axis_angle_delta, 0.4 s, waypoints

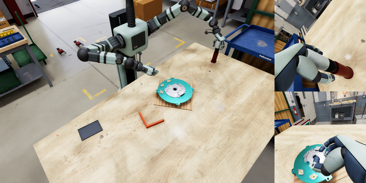R 466 -127 223, 5 83 -55, 100 -6 -1, 8, tips 15 25 90, 15 54 91, 6 36 62, -9 34 55. L 551 525 154, 3 -4 -100, -100 -2 -3, 58, tips 13 -4 104, 20 -75 105, 5 -75 106, -8 -34 55. Base. Camera 1125 -783 983, -56 41 -72, 64 76 -7

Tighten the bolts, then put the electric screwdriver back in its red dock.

right position: 0.0 0.0 0.0; gripper: 0.8; thumb: 0.1 0.0 0.0; index: 0.0 0.0 0.0; middle: 0.0 0.0 0.0; ring: 0.0 0.0 0.0
left position: -0.1 -0.1 2.0; rotation: -0.87 -0.34 0.36 0.1; gripper: 5.9; thumb: 0.0 0.0 0.0; index: 0.0 -0.1 0.0; middle: 0.0 0.0 0.0; ring: 0.0 0.0 0.1
base: 0.0 0.0 0.0
